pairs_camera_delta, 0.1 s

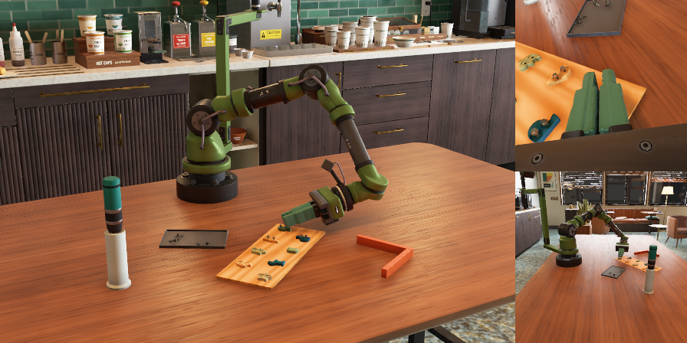R 72 112 1547, -93 36 -9, -21 -29 93, 6. Camera 605, 0 -95 -30

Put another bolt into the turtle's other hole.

position x=+0 y=+2 z=+1 grip=-6
